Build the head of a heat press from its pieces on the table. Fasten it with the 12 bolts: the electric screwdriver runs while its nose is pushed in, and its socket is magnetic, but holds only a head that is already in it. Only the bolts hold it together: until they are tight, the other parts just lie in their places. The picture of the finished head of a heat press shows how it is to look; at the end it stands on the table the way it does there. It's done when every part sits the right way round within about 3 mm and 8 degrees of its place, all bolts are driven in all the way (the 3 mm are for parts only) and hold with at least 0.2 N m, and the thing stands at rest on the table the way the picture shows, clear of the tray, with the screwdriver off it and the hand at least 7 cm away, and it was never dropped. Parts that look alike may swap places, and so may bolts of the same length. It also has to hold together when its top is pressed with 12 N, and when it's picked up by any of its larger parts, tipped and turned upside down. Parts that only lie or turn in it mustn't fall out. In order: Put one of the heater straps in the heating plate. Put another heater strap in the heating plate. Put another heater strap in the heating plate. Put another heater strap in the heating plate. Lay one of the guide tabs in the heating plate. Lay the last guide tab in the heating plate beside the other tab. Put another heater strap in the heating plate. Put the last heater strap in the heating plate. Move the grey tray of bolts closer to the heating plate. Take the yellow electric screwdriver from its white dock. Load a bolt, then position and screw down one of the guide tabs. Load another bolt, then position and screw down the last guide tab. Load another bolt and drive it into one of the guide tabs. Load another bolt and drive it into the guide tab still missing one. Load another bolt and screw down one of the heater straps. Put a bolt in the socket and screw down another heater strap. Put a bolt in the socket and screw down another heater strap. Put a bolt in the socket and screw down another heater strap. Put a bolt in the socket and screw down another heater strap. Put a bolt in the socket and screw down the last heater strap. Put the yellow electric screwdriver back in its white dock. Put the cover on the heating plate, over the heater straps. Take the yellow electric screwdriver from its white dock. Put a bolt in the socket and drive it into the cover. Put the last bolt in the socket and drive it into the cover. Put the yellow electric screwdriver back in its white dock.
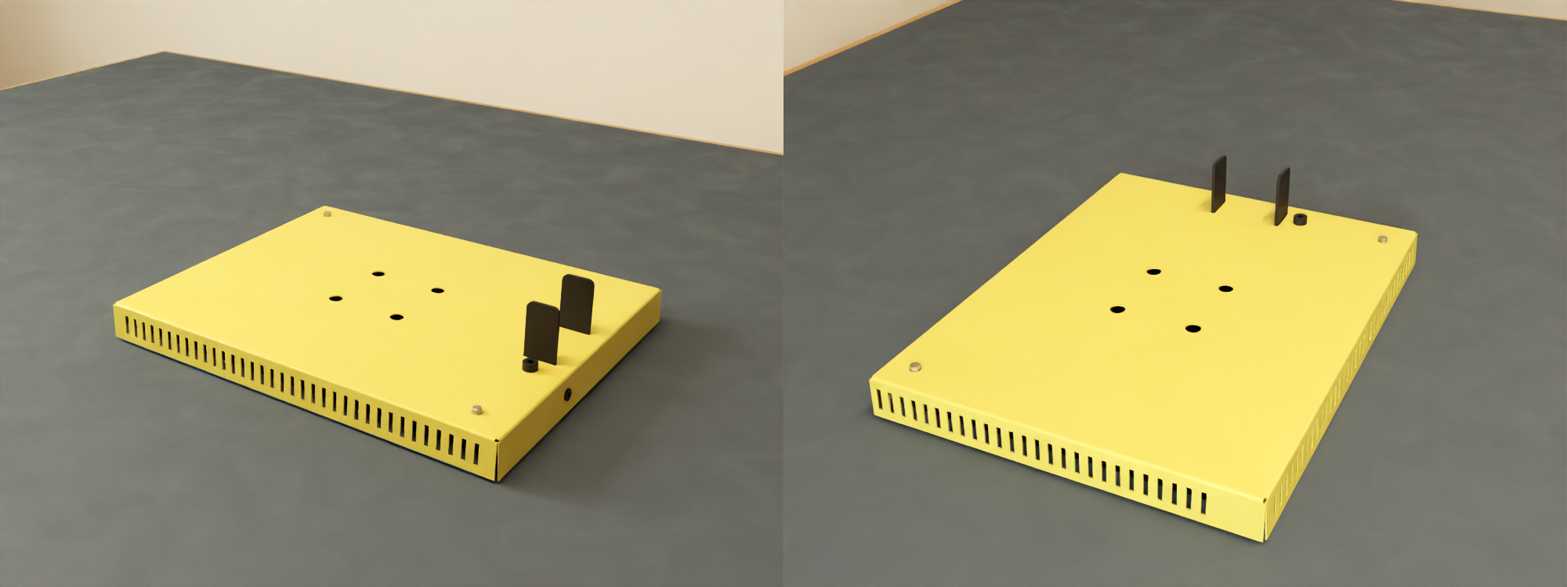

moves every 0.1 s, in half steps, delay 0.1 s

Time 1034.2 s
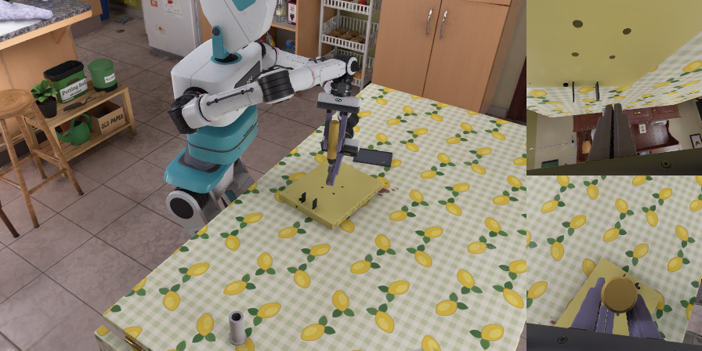C537 R551726576488592463405500532031e505655551 L552763580469548418593500464002e553717707

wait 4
L500500500
L499504497
R500500500499484497500e495490498
R504500502501460498500 L500498500
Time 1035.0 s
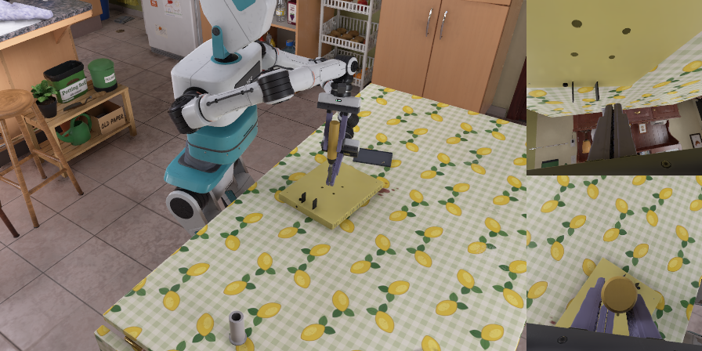C537 R551726576487592463405500532031e505655551 L552763580469548418593500464002e553718706

R506498501500446500500
R506498501500442500500 L498494499498500499500
R506500501500440500500 L498496499e502494501
R506500501503442499500
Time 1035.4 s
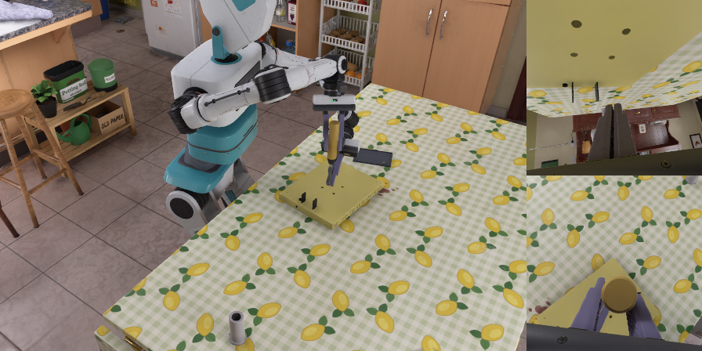C537 R552726576502592461400500495031e502652547 L552763580469548418593500464001e553718707

R506500501501442498500
R505500502500442500500
R505500504500442500500e478496462
R505500504501442498500
